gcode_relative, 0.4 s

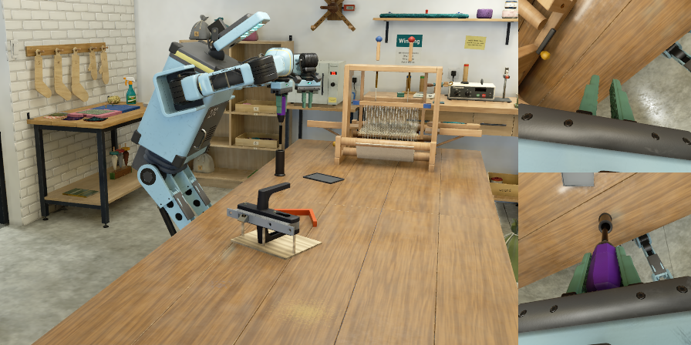R 387 38 285, 1 -1 -100, -25 -97 0, 33. L 440 340 267, 0 0 -100, -87 -50 0, 17. Base. Camera 938 -2394 637, -25 94 -24, 97 26 1

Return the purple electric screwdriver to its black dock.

T1 G91 G1 X-0.2 Y-2.9 Z-35.9 A0.5 B-0.1 C0.0 S0.0
